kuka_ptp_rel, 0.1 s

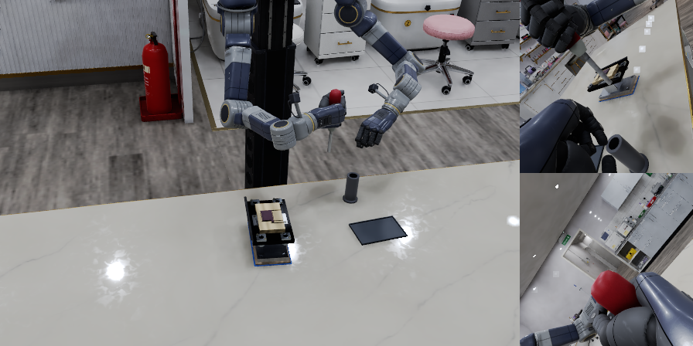R joints 17 40 -25 64 115 -97 13, 452 -22 336, -77 62 11, 63 77 8, 0, tips 35 63 103, 20 36 71, 5 36 68, -9 32 63, -22 31 60. L joints 52 50 -80 92 84 -56 -43, 494 69 152, 11 -27 -96, -36 89 -29, 5, tips 18 -33 107, 18 -62 108, 6 -43 74, -10 -40 66, -21 -39 59. Torso joints 592. Base. Camera 1838 -847 1149, -76 32 -57, 37 93 2

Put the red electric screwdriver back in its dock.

R: PTP_REL {A1 0.05, A2 -0.04, A3 0.01, A4 0.06, A5 0.01, A6 -0.04, A7 0.02}
L: PTP_REL {A1 -0.02, A2 0.01, A3 -0.02, A4 0.07, A5 -0.08, A6 0.02, A7 0.10}
L: GRIP(4.8)
SET_base({forward -7.9, left 10.3, turn_left 0.03})
